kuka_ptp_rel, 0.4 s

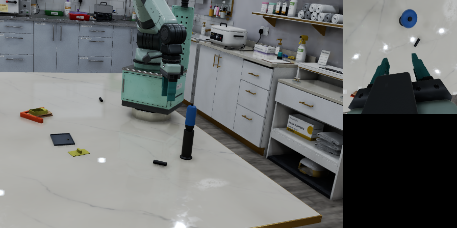R joints -3 43 41 97 -33 53 -71, 429 237 235, -2 1 -100, 78 62 0, 58. Camera 1778 732 598, -90 -32 -29, -36 93 10

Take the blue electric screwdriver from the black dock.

PTP_REL {A1 -9.54, A2 2.67, A3 0.15, A4 -6.79, A5 -1.25, A6 4.46, A7 7.31}
